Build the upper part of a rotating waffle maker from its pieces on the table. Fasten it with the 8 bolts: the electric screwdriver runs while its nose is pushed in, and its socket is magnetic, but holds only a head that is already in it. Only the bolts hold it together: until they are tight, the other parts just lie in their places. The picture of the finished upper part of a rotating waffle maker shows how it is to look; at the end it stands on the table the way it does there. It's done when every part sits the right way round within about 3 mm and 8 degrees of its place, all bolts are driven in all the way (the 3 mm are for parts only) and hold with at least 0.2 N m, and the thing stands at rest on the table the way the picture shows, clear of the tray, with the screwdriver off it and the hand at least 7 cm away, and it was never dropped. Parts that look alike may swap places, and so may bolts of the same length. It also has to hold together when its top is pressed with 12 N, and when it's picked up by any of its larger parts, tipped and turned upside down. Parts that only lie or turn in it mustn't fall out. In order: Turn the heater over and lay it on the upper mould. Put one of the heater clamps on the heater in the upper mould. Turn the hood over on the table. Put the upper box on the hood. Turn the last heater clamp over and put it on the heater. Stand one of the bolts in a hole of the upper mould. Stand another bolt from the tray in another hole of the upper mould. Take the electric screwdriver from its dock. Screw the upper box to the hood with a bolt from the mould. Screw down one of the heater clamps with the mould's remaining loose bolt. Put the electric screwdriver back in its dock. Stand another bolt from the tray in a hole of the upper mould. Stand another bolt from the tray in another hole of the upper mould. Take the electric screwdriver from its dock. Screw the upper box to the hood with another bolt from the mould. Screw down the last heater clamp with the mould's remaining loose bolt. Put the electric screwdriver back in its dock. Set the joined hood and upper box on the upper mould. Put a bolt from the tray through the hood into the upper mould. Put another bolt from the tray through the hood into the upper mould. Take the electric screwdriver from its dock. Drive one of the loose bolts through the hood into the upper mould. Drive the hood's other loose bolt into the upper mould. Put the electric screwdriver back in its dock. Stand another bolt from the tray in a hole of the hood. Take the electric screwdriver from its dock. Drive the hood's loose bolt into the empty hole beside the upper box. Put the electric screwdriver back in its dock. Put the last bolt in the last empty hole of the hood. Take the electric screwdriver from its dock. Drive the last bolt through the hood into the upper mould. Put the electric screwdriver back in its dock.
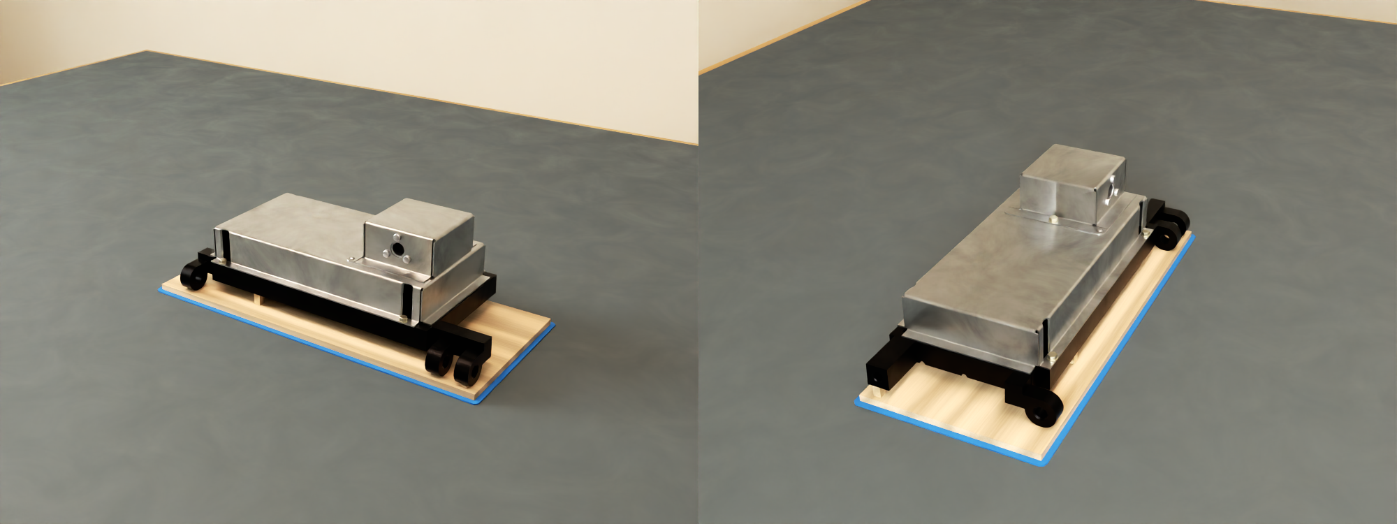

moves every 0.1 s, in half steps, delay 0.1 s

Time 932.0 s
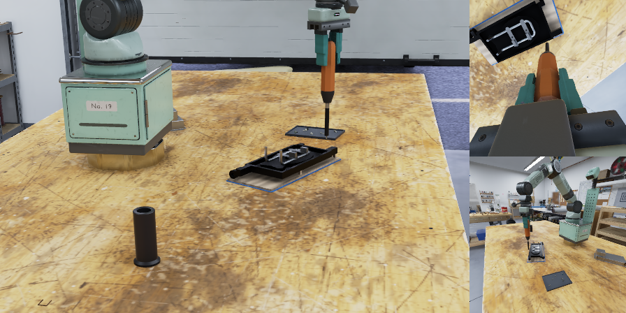C518 R555585684500600499579501562032e485486676

hold
hold
hold
hold
hold
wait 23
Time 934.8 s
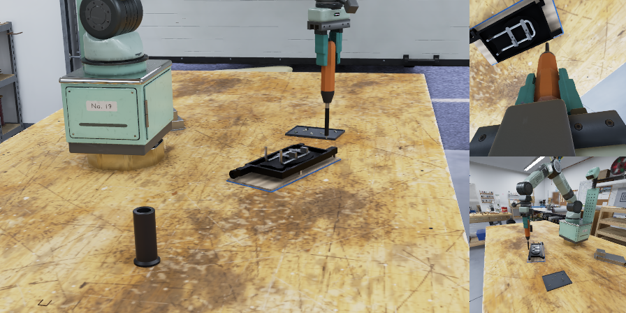C518 R555585684500600499579501562032e485486676

hold
hold
hold
hold
hold
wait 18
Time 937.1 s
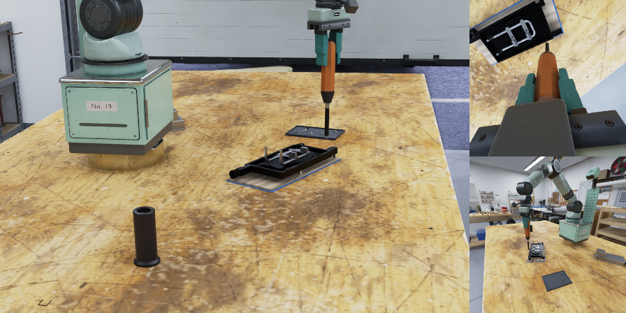C518 R555585684500600499579501562032e485486676

hold
hold
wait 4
R494492498
R485488496500502500500
R469482487
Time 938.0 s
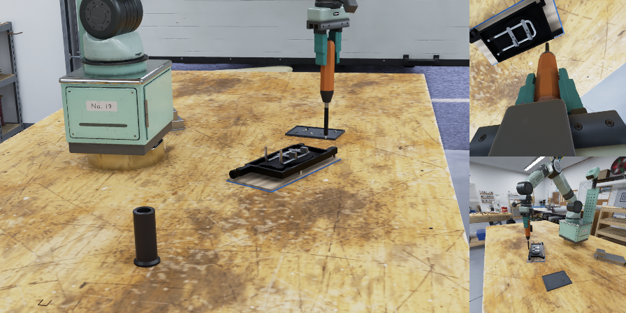C518 R554584684500600499579501561032e484485676

R450478479502504501500
R433480471500506500500
R421488464500506500500
R424500466500506500500
R434510469502506501500
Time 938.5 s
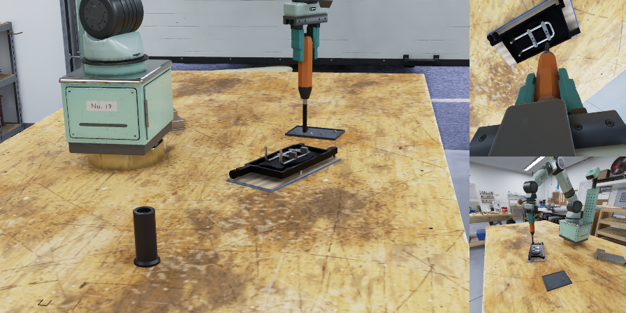C518 R535582676500600499582500557032e470476674

R454514480
R470512489500502500500
R484506494
hold
hold
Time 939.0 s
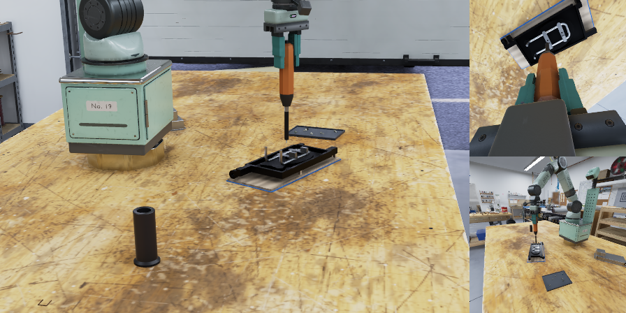C518 R530584673500600500583500556032e466474674

hold
hold
hold
hold
hold
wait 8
